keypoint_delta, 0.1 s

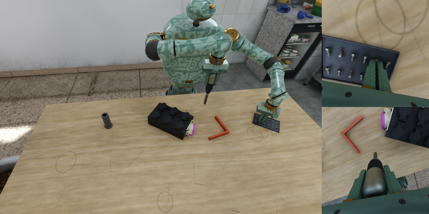R 256 516 670, 0 100 -1, -100 0 5, 34. L 622 782 642, 0 100 0, -88 0 47, 3. Base. Camera 797, 0 72 69, 100 -1 0

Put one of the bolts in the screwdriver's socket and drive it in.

R500499500490500501510500500 L499503500497499502504499498 B500500500
